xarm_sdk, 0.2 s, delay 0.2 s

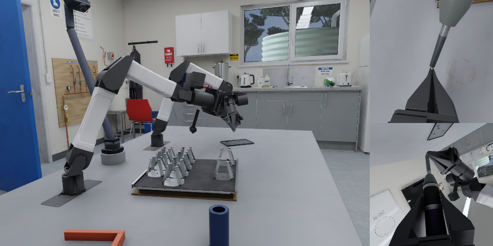R 418 190 187, 48 85 -23, -83 52 19, 33. L 453 296 101, 32 -52 -79, -94 -6 -34, 1. Camera 672 -941 344, -34 93 -16, 94 34 -3
right.set_servo_cartesian([417.7, 189.8, 186.7, 139.8, 72.8, -160.9])
right.set_gripper_position(373)
left.set_servo_cartesian([453.0, 295.6, 101.1, -156.9, -30.5, -98.9])
left.set_gripper_position(17)

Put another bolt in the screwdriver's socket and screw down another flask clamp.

right.set_servo_cartesian([416.7, 190.2, 186.6, 142.8, 73.5, -156.8])
right.set_gripper_position(260)
left.set_servo_cartesian([451.5, 295.7, 100.6, -158.1, -30.1, -99.4])
left.set_gripper_position(0)
